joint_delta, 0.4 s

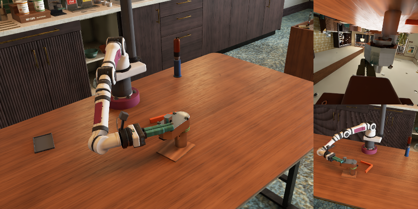R joints 39 88 35 28 135 5, 512 -118 148, 33 94 1, -94 33 0, 4. Camera 1208 -676 737, -70 52 -49, 61 79 -5

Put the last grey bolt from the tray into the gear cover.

R500500500500500500514
